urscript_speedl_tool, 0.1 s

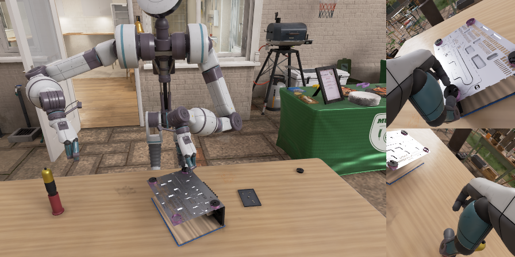R -500 547 906, 0 100 0, 54 0 -84, 29, tips 24 24 133, 25 92 135, 9 55 92. L -37 665 988, -1 100 -3, -50 2 87, 14, tips 24 -33 133, 26 -80 135, 9 -55 87. Base. Camera 782, 0 42 91, 100 1 0

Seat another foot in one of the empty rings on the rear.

speedl(in_tool([0.000, 0.000, 0.000, 0.00, 0.00, 0.00]), a=5) # right
rq_move(193) # right
set_thumb([0.000, 0.000, 0.000]) # right
set_index([0.000, 0.000, 0.000]) # right
set_middle([0.000, 0.000, 0.000]) # right
speedl(in_tool([0.000, 0.000, 0.000, 0.00, 0.00, 0.00]), a=5) # left
rq_move(225) # left
set_thumb([-0.008, 0.011, 0.004]) # left
set_index([0.000, -0.013, 0.004]) # left
set_middle([0.000, 0.000, 0.000]) # left
set_base([0.000, 0.000, 0.00])
